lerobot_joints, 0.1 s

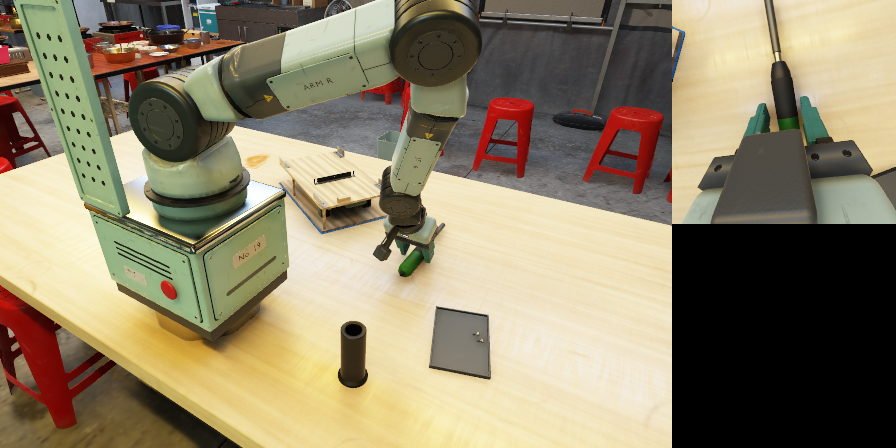R joints 76 65 32 127 5 -22 -70, 342 -277 25, 50 0 -87, 0 -100 0, 46. Camera -430 -567 579, 72 46 -51, 54 -84 -1
{"j1.pos": 76.4, "j2.pos": 65.1, "j3.pos": 31.9, "j4.pos": 127.2, "j5.pos": 4.7, "j6.pos": -22.4, "j7.pos": -70.0, "grip.pos": 49}

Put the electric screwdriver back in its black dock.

{"j1.pos": 76.7, "j2.pos": 65.1, "j3.pos": 31.8, "j4.pos": 127.4, "j5.pos": 4.5, "j6.pos": -22.4, "j7.pos": -70.0, "grip.pos": 49}
